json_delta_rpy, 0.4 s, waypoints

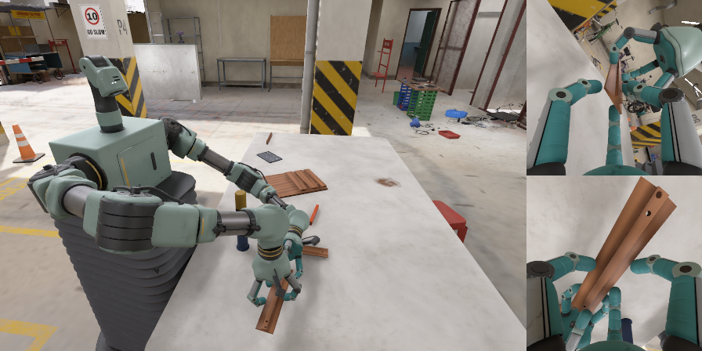R 574 -140 91, 4 1 -100, -100 0 -4, 49, tips 0 -35 135, 26 17 135, -26 17 134. L 579 -59 87, 4 -100 -4, 4 -4 100, 40, tips 0 28 147, 24 -14 147, -24 -14 147. Base. Camera 706 -610 702, -28 84 -47, 95 32 0

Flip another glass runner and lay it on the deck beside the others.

{"right": {"position": {"x": 0.1, "y": 0.1, "z": 0.1}, "rotation": {"roll": -0.1, "pitch": 0.0, "yaw": 0.0}, "grip": 0.24, "thumb": {"thumb_x": 0.0, "thumb_y": 5.1, "thumb_z": -2.0}, "index": {"index_x": 0.1, "index_y": -3.0, "index_z": -0.4}, "middle": {"middle_x": -0.8, "middle_y": -3.8, "middle_z": 0.0}}, "left": {"position": {"x": -0.3, "y": -0.4, "z": 3.4}, "grip": 0.17, "thumb": {"thumb_x": 0.0, "thumb_y": -7.5, "thumb_z": 0.0}, "index": {"index_x": -7.5, "index_y": 4.5, "index_z": 0.0}, "middle": {"middle_x": 7.5, "middle_y": 4.4, "middle_z": 0.0}}, "base": {"forward": 0.0, "left": -0.1, "turn_left": 0.0}}
